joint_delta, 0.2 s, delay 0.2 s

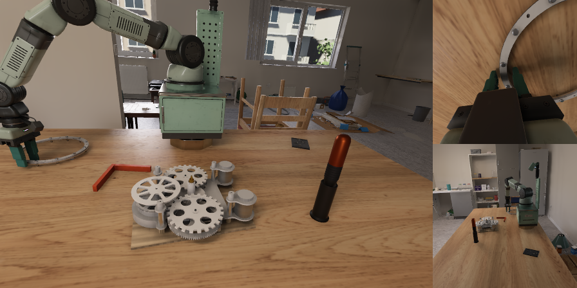R joints 59 67 -15 81 25 36 18, 199 -549 781, 0 1 -100, -97 25 0, 34. Camera 930 -52 1158, -90 16 -40, 15 99 6

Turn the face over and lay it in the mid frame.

R501511502491501498500500
